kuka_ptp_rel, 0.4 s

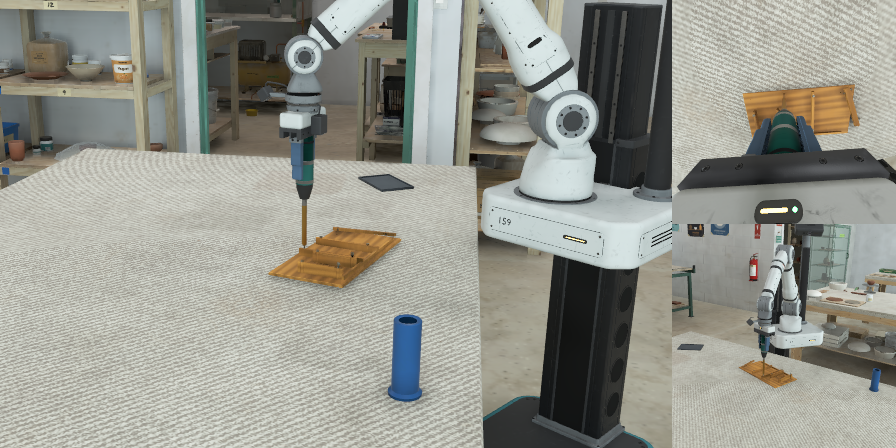R joints 40 27 106 0 47 30, 457 -327 943, 0 0 -100, -94 -35 0, 35. Torso joints 480. Base. Camera 1557 851 1335, -68 -67 -30, -71 71 1

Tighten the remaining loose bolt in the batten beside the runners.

PTP_REL {A1 0.03, A2 0.57, A3 0.39, A4 0.00, A5 -0.92, A6 -0.04}
GRIP(25.4)
